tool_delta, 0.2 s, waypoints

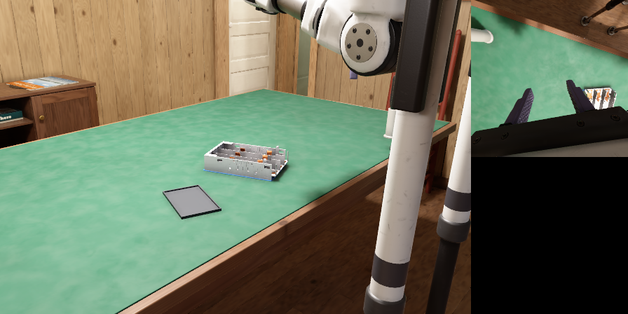R 343 213 1269, 0 100 0, -23 0 -97, 60. Base. Camera 1224, 0 35 94, 100 0 0

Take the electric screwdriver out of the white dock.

R500500500500501499500 B500500500
